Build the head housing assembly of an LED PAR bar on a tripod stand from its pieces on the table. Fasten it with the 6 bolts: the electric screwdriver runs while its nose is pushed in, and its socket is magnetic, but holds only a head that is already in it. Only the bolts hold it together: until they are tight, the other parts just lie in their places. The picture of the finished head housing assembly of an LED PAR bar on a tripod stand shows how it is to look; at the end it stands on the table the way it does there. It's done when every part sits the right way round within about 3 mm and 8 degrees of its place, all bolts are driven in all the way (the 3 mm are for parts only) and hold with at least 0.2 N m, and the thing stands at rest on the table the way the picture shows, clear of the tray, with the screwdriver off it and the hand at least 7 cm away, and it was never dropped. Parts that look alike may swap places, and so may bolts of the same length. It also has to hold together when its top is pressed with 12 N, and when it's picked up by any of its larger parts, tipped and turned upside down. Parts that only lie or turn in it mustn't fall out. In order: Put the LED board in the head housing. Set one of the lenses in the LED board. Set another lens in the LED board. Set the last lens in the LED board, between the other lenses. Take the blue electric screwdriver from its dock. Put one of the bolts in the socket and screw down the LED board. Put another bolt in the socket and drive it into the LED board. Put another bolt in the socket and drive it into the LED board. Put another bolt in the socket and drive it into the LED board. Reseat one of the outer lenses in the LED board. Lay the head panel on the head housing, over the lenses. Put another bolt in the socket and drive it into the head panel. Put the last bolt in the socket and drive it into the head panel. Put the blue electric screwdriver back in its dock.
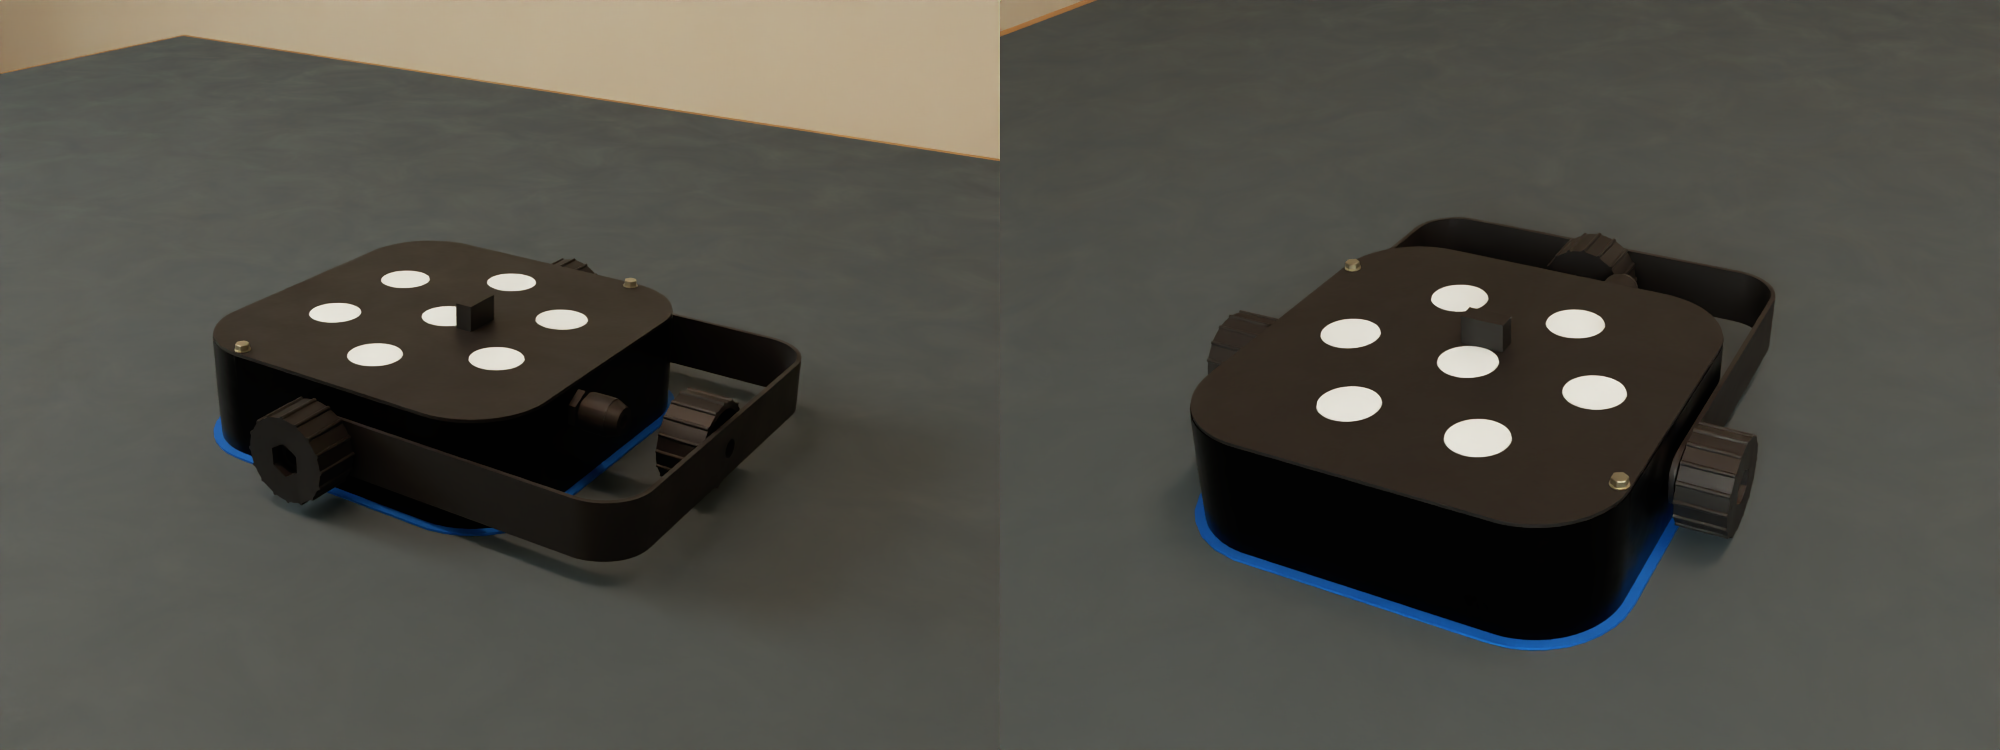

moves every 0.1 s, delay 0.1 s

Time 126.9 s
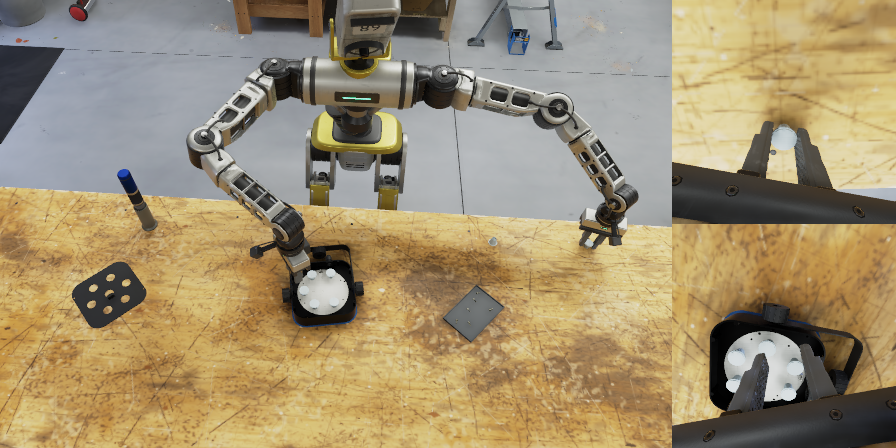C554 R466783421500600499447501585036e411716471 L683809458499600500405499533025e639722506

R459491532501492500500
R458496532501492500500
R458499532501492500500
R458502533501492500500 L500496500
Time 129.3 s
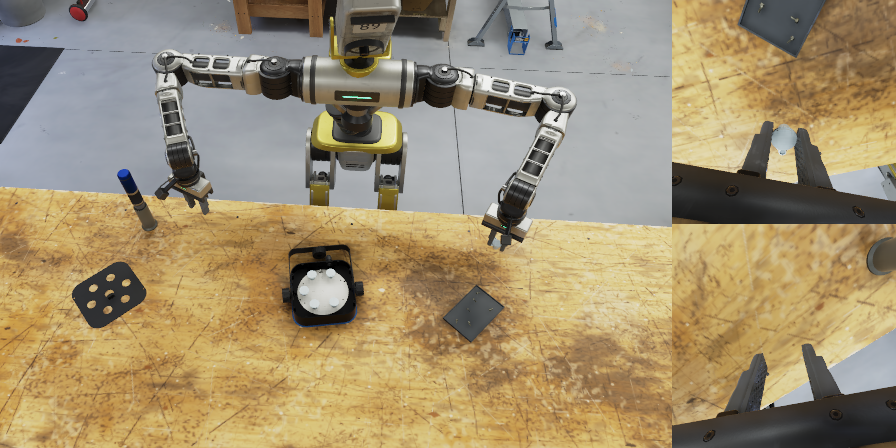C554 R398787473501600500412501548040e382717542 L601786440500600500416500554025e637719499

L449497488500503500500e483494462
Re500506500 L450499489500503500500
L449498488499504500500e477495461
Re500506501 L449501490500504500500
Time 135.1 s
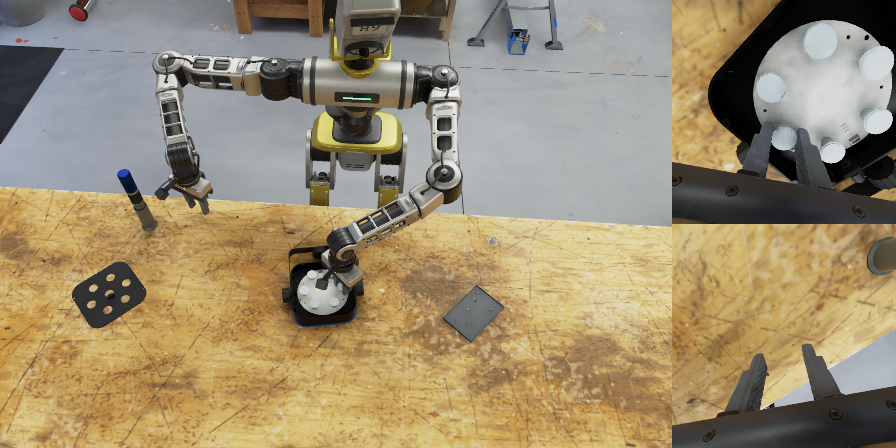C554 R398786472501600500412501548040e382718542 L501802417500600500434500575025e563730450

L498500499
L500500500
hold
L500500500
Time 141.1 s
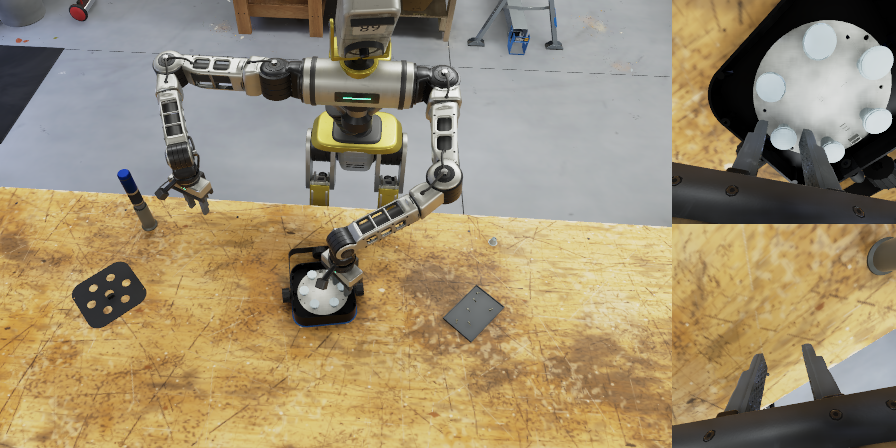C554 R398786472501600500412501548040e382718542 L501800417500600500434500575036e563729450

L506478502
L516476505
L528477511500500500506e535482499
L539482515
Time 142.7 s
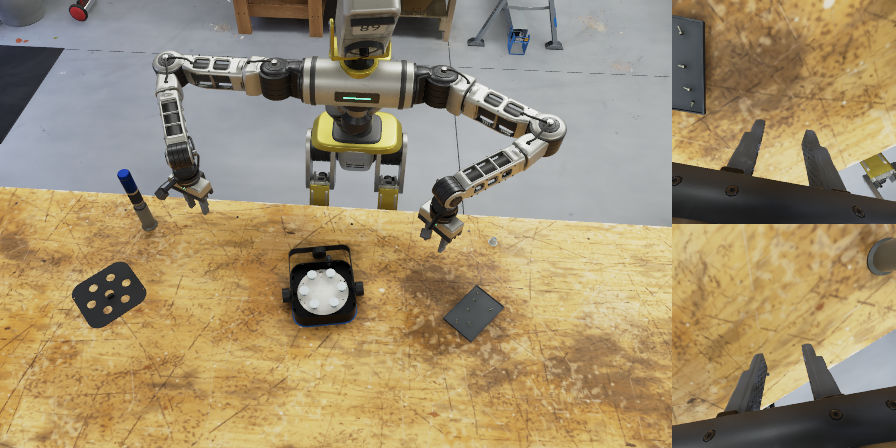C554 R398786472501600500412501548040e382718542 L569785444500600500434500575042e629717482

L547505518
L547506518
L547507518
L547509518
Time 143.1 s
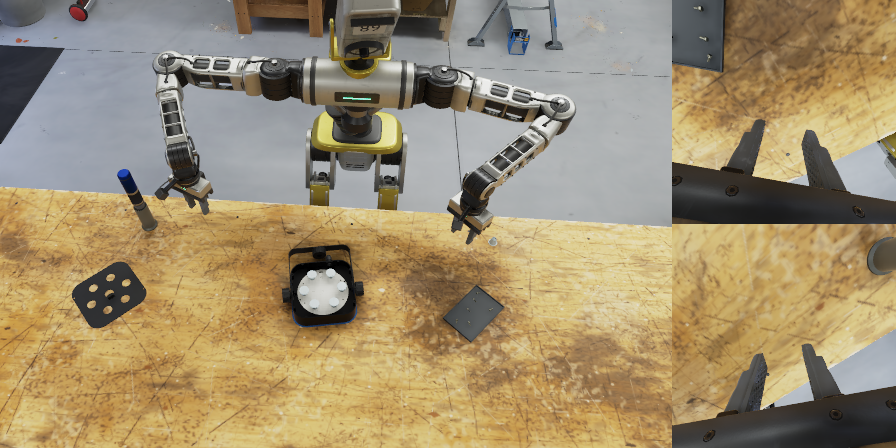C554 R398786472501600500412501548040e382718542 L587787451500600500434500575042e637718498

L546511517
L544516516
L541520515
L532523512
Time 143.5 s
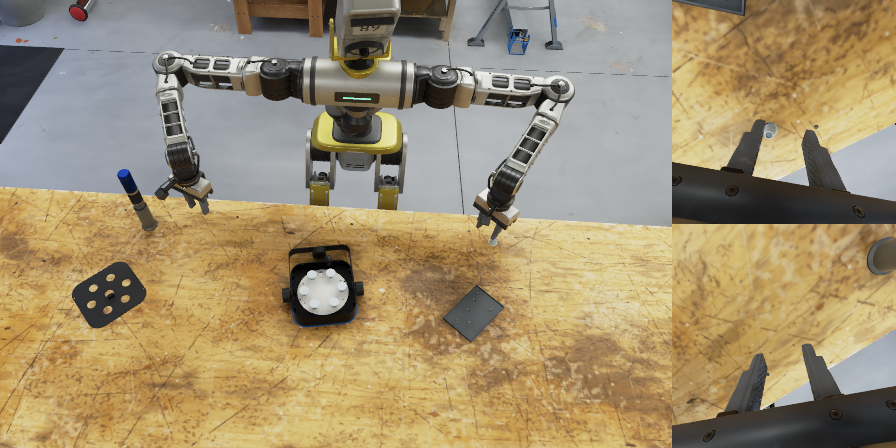C554 R398786472501600500412501548040e382718542 L606793458500600500434500575042e641718517

L521524507
L510522504
L503518502
L500512500
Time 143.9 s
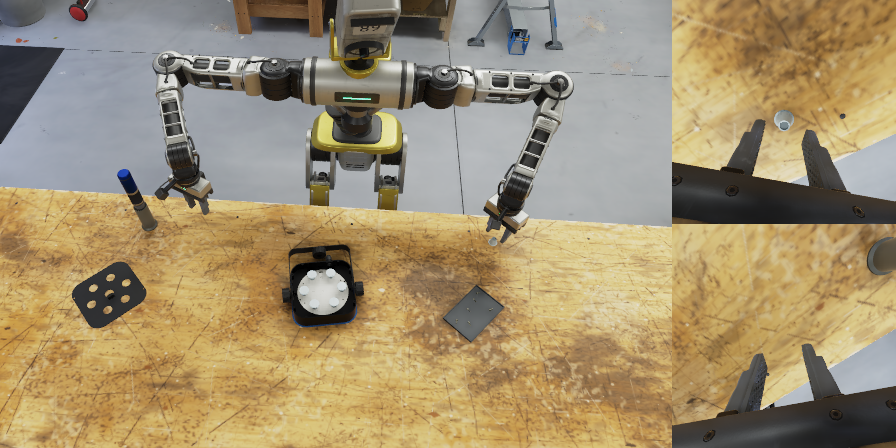C554 R398786472501600500413501548040e382718542 L614803461500600500434500575042e641718521

hold
L500500500
hold
hold
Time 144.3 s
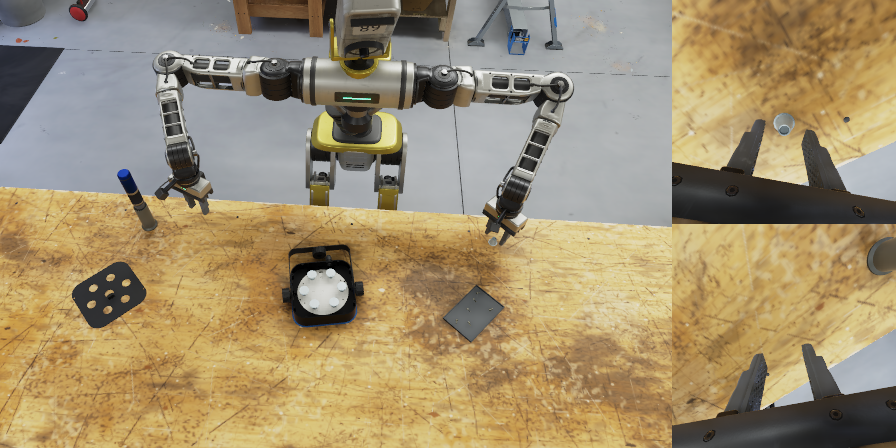C554 R398786472501600500412501548040e382718542 L614804461500600500434500575042e641718520

hold
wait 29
R502499499501500499505 L500505500
R505498499502500497500 L500513500
R509497498502501495500 L500515500
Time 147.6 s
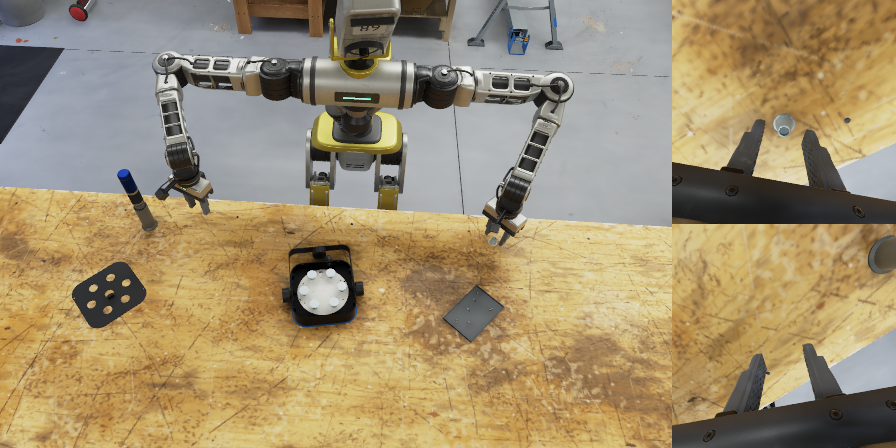C554 R399786472503600501413502548045e382718541 L614807461500600500434500575042e641719519

R513496497502501494500 L500510500
R516495497503501493500 L499505500500500500460
R518495497503502493500 L500502500500500500460
R519495496503502493500 L500500500500500500467
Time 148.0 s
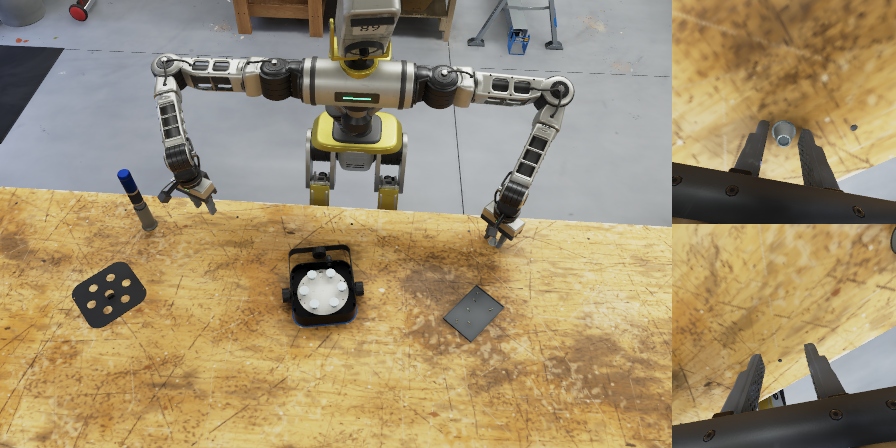C554 R404784471511599504414507550045e382718539 L614810461500600500434500575021e641719518

R520494496503501493503
R520494497503501492500 L500500500
R520494497503502492494
R519494496504502493500
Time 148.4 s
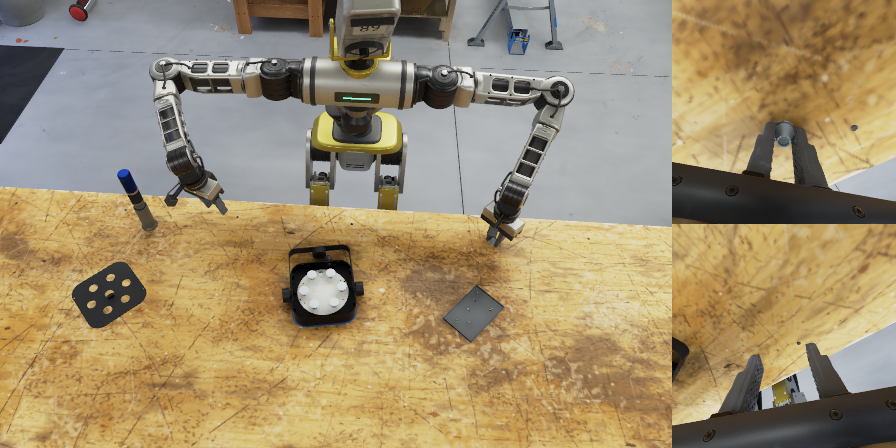C554 R414781470524597509417515553044e382718533 L614810461500600500434500575019e641719518

R520494496504501493500
R520495497503501492500 L500496500
R520495497503502492500 L500489500
R520495497503502493500 L499481500500499503500
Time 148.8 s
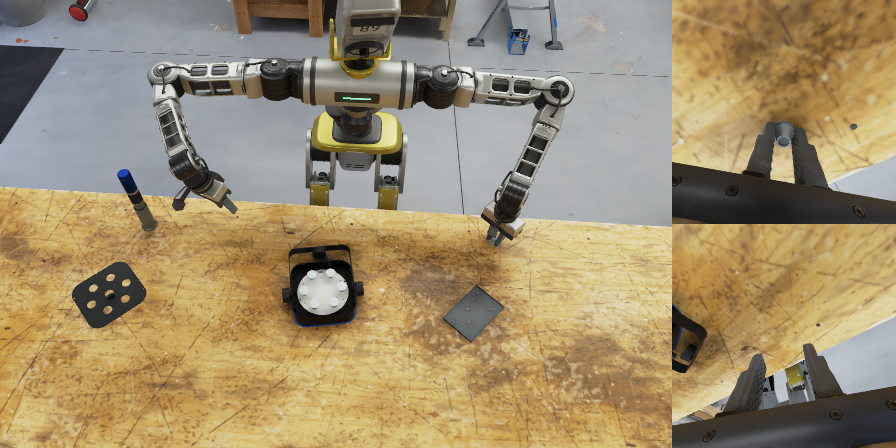C554 R423779468534593513420521556042e382718529 L614808461500600500434500575020e641719519

R521495497503501493500 L497475500501499508500
R521495497503501493500 L491469500501498512500e500500519
R520494496503502492500e501497490 L483465501501497515500
R519494496503502492500 L473465501501496517500e500502514
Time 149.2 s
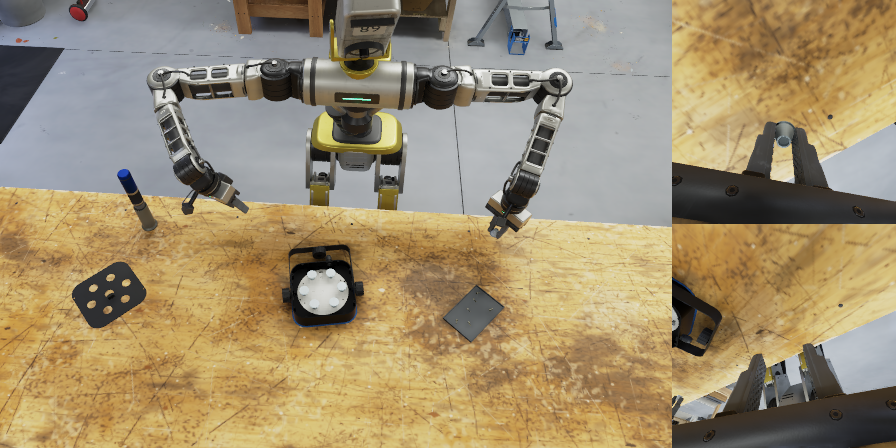C554 R431777467543589517423526558042e382718525 L611797461487599500433491574020e642718524

R520495496503501493500e501496490 L465469501500496518500
R520496497503501493500 L460475502501496519500e500505506
R521495496503502493500e501496490 L456479502501496519500
R521496497503502492500 L454485503501496518500e500506501
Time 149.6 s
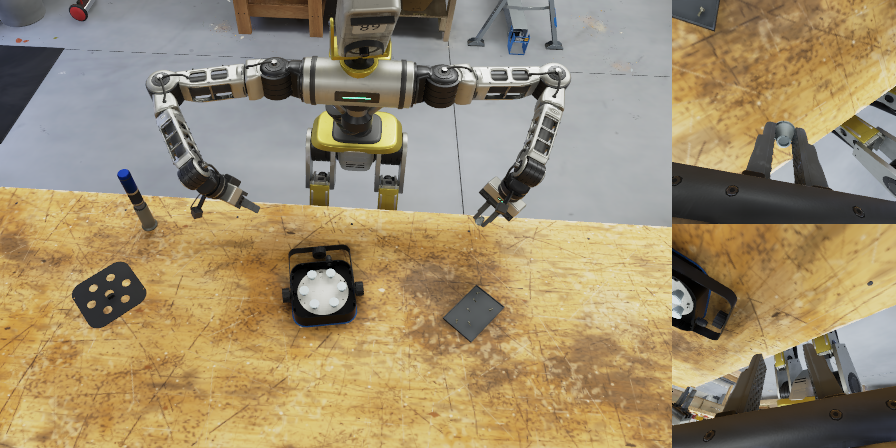C554 R441775466554582520428532562042e382718520 L593783462458591500434470569019e641718528

R521494496503501492500e502496489 L453486502500496518500
R520496498503501493500 L454489503501497519500e500506497
R520495497503502493500e502496490 L454490502500496519500
R521496498503502492500 L452493503501496518500e500506492
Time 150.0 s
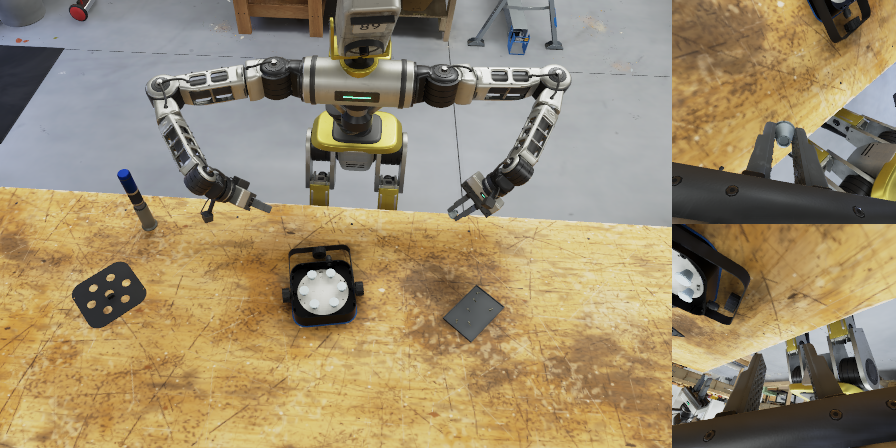C554 R448773464562576522433536564042e383718516 L576778463438578498440454566019e641718527

R521495498503501492500e502497490 L452493502500496518500
R521497499503501493500 L452496502500496518500e500505484
R520496497502502493500e503498490 L452496503500496518500
R521498499503502493500 L452496504501496519500e498505473
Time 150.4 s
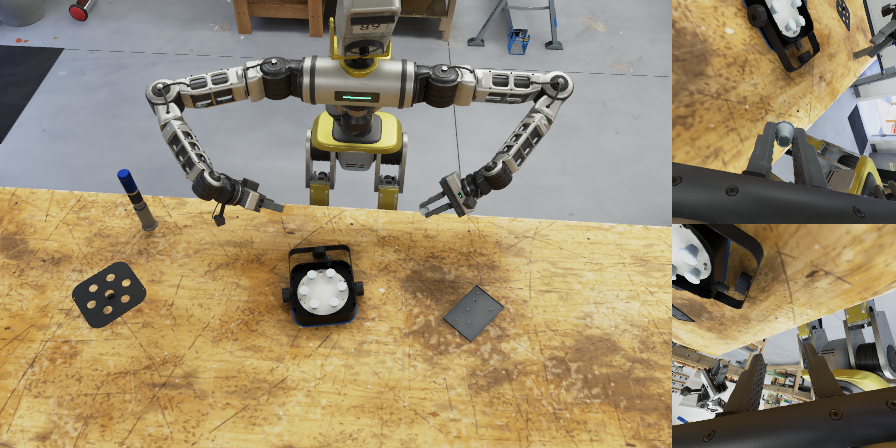C554 R459771464571566524439541568042e384719511 L552775464417556493452437562019e641719519

R521496498503501493500 L452496502501496519500
R520498499503501493500 L454498502500497517500
R518498498503502493500 L458498502500497515500
R517498499503502493500e503501491 L460499502500496515500
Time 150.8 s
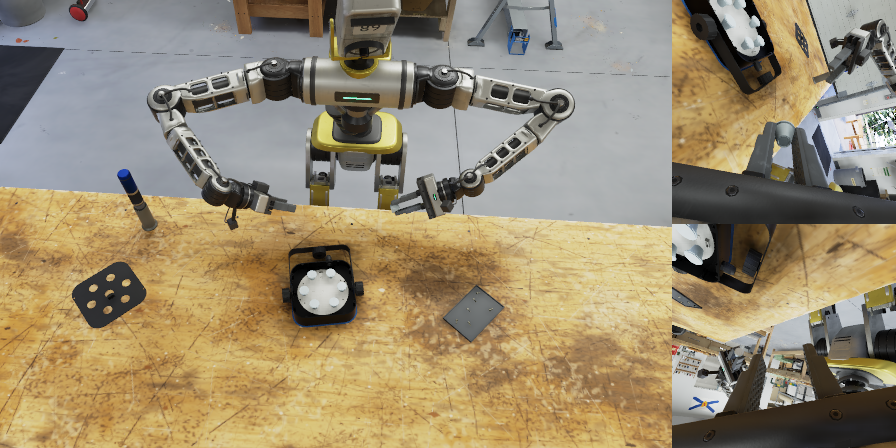C554 R467770463577558525444543571042e385720508 L534774464407536490466427559019e640721507

R516499500503501494500 L461500502500496515500e487531474
R516498500502501494500e503504493 L461500502500496515500
R516500500502501493500 L459499502500496515500e480547486
R515502501503501493500e503510495 L458500502501496516500
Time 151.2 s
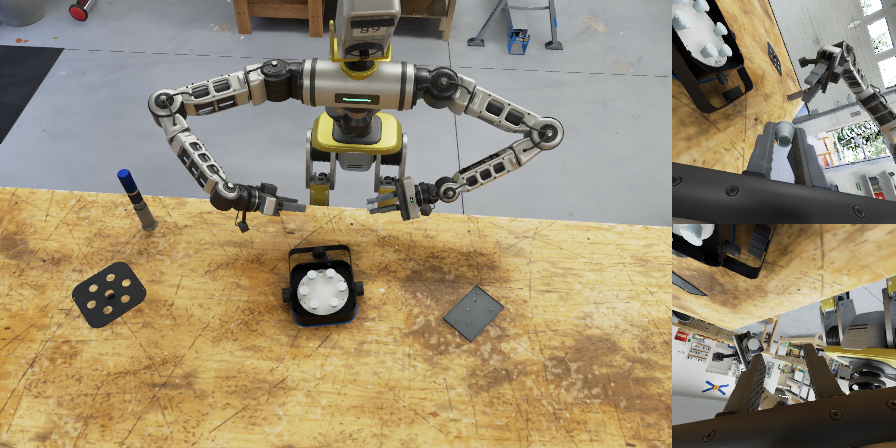C554 R474770463583550526450545574042e387720504 L517774465402515485479421557019e635734496

R514500501503502493500 L457498501500496517500
R512503502503502494500 L456501502500496518500
R511502501502502494500 L460500502500496518500
R511503502503501494500 L466500501501495518500
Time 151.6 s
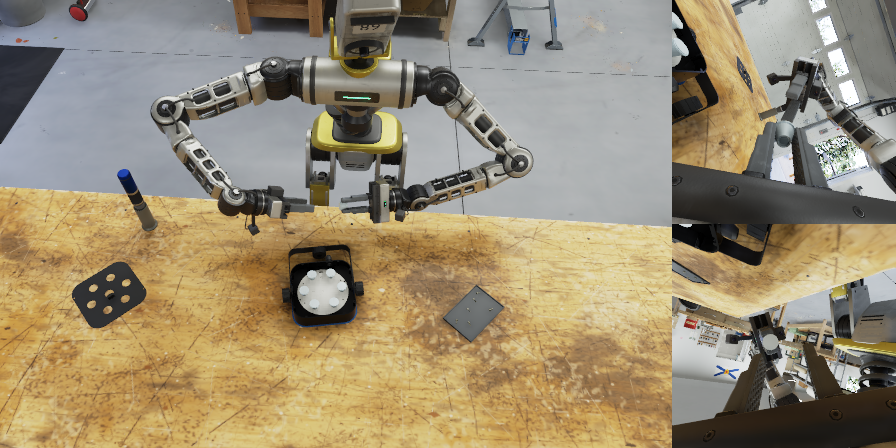C554 R480770463588540526456547577042e388724502 L498773466403489480498417556019e622758495

R511503503502501495500 L475501501501496517500
R511504504 L484501501500497514500
R509503503500500499500 L491501501500498509500
hold
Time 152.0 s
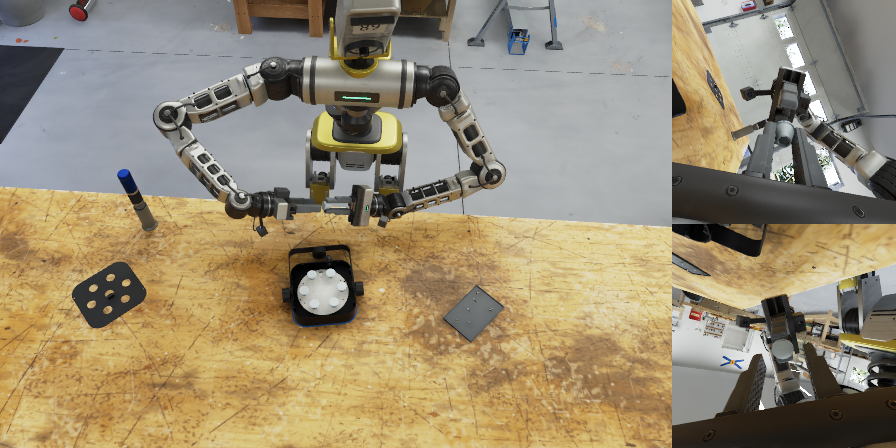C554 R484772465590534526459547578042e389727500 L489773466409468475514418556019e608774499

R501500500 L500500500500499501500
hold
hold
hold
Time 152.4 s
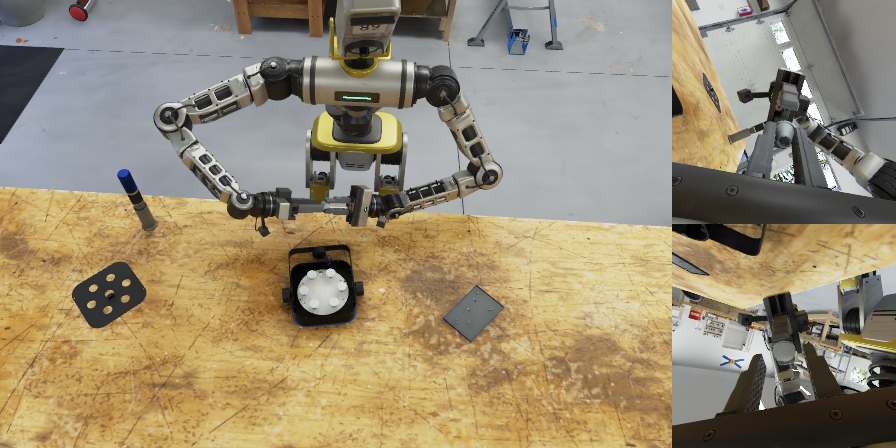C554 R485772465590534526460547578042e389727500 L489773466410466474514418556019e606776500

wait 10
R503502501
R508503502
R512504503
R513505504
R510504503
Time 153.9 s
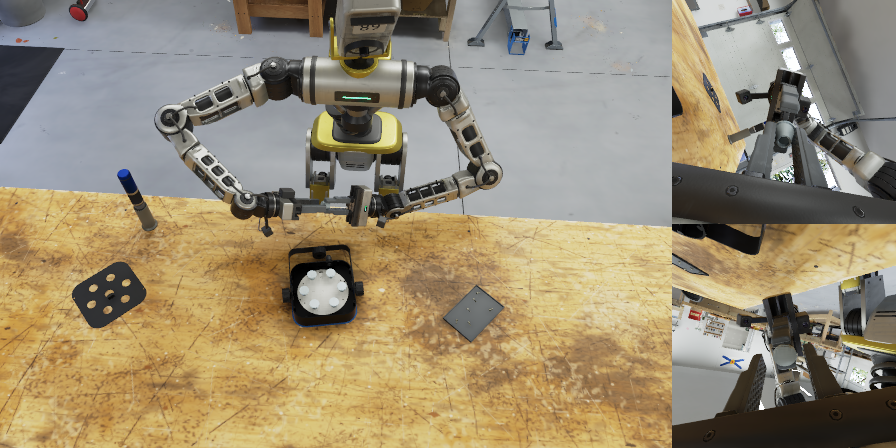C554 R488773466590534526459547578042e390728498 L489773466410466474514418556019e606776500

R505502502
hold
R500500500500500500460
R500500500500500500460
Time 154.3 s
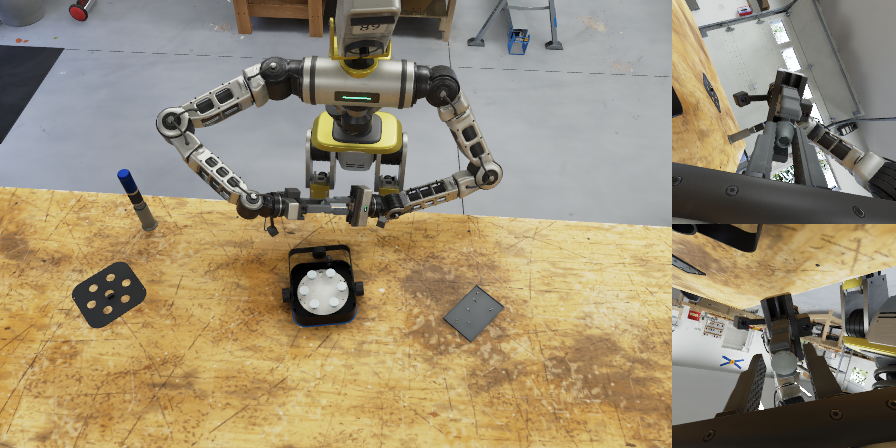C554 R491774467590534526460547578042e391729497 L489773466410466474514418556019e606776500

R500500500500500500460
hold
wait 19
L499500500500500500521
hold
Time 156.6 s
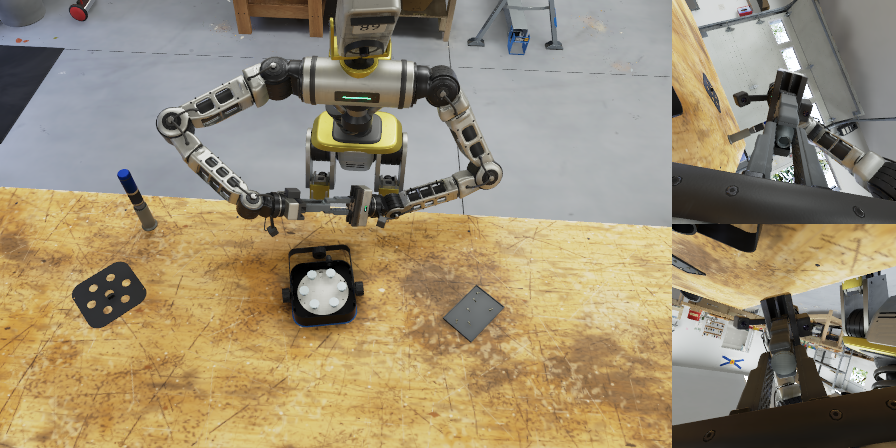C554 R491774467590534526459547578025e391729497 L489773466410466474514418556019e606776500

L500500500
hold
R497499499 L503501501
R491497497500500501500 L509503502500501499500
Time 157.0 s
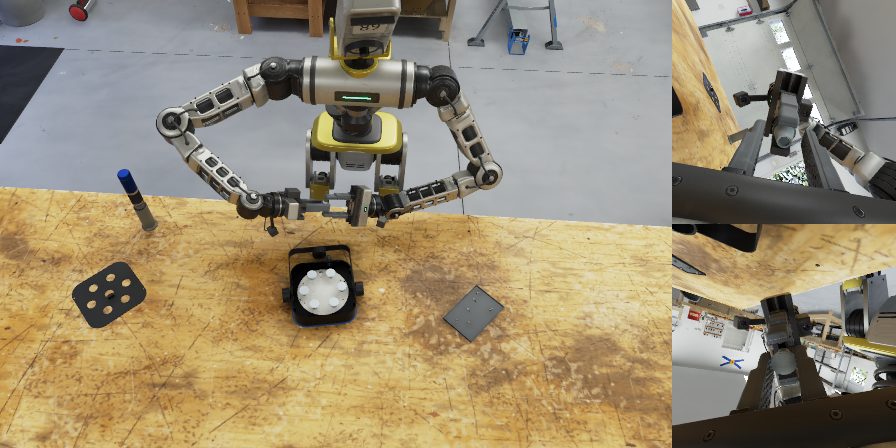C554 R491774467590534526459547578025e391729497 L489773466410466474515418556040e606775500

R487495492499500504500 L517507503500502496500
R485494487497500510500 L526510503500504492500
R486495480496500515500e501480492 L534511499499506488500
R490496472496500517500 L540511490499507485500e536453481
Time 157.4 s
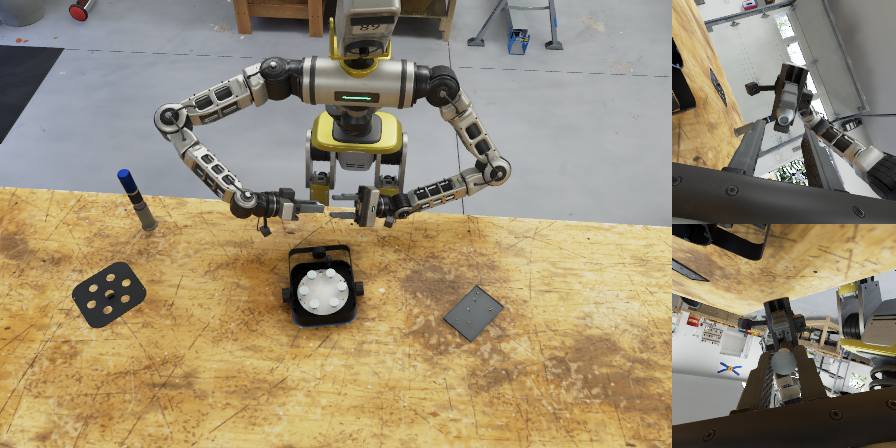C554 R486772463588541525456546577025e390726498 L496776467407472476511417555040e613770500

R495497466495500517500 L543510482499508484500
R499499464495500517500 L543507475499508484500
R501502464495500517500 L541507472500508484500
R503504464495500517500 L539505470500507484500
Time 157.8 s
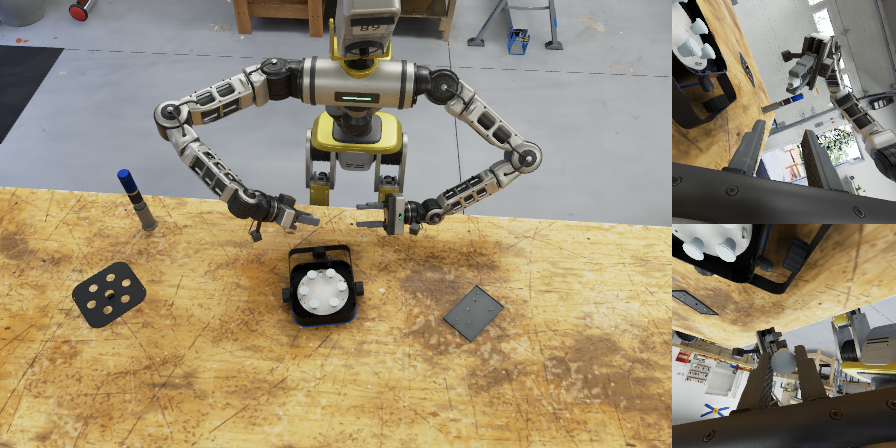C554 R483771450574563522445539574025e395717489 L514780461401494487498417556040e627749492

R504507465495500517500 L539505469500507484500
R505509465495500517500 L538504468500508484500
R506512466495501517500 L537502466500508484500
R506515467494501517500e535486474 L537502465499508483500
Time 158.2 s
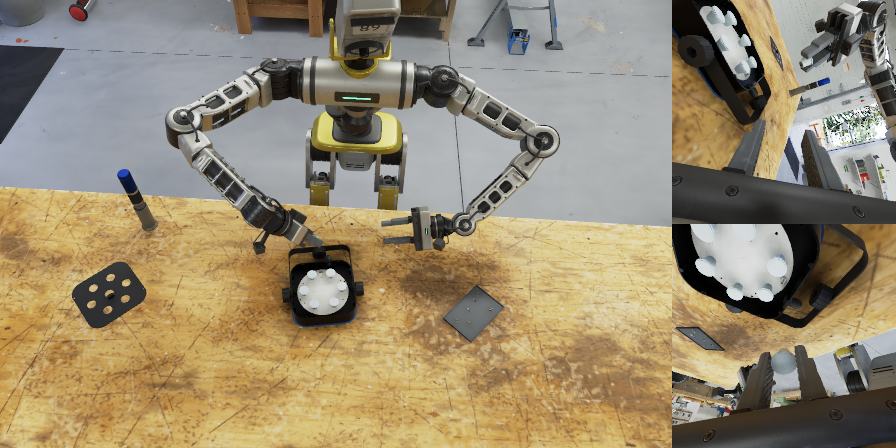C554 R485774434556581517436529572025e406711476 L531782447402518499485419557040e631733488

R506518469494500517500 L536502465499508483500e494479484
R506522472495500517500 L536501465500507484500
R504526478495500518500 L536500465500507484500
R503527484495500518500 L535501466500508484500
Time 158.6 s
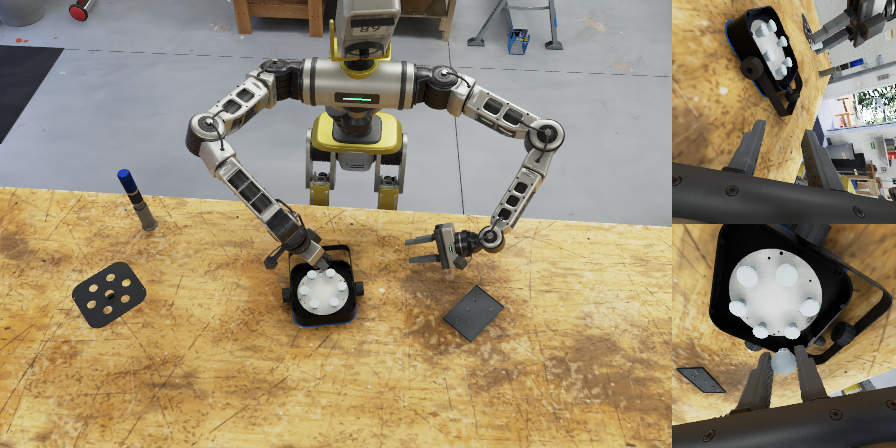C554 R488783420530595509430515570025e426708463 L549783430411544510471426560040e627723480

R502525490495500517500 L532501468499508484500
R500521495495500516500 L528502472499508483500e479487476
R499518498495500513500 L522502478499507484500
R500517499497500508500 L515502486499506487500
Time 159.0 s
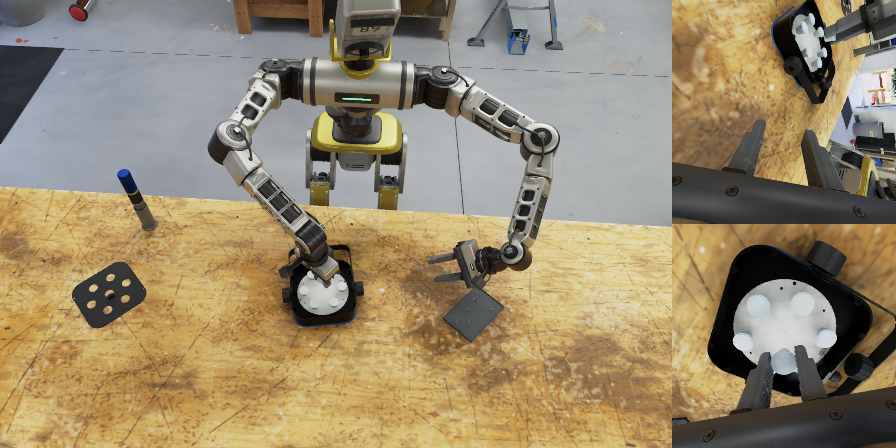C554 R488793416506600502428503569025e439707459 L563783417426564519460435565040e619718470

R500517500 L509502492500504491500
R500514500500500501500 L503501496500502496500
R500510500
R500505500
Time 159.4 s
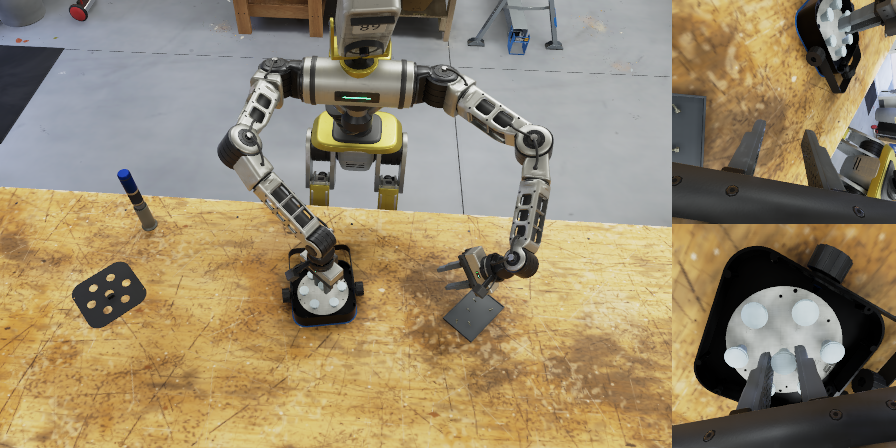C554 R488800416500600500428500569025e442710458 L566784414434572523457439567040e616717468

hold
hold
hold
hold
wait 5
